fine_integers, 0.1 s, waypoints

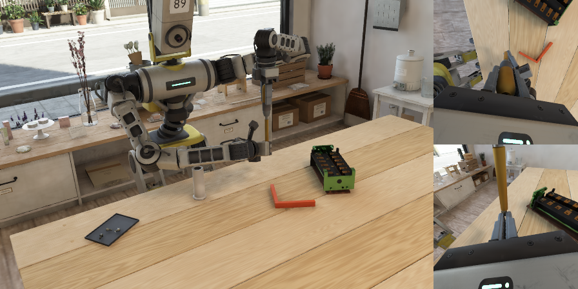R 352 209 133, -46 83 -30, 83 53 17, 4. L 343 217 308, 1 0 -100, 97 -24 1, 29. Base. Camera 1512 -602 760, -81 43 -40, 48 87 -5
35163,20888,13312,-8412,-17828,-8385,377,34310,21730,30787,24662,19358,72,2939,0,0,0

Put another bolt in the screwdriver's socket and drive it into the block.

35197,20930,13510,-8401,-17778,-8420,0,34155,21774,30793,26610,16644,35,1977,15,1,-1
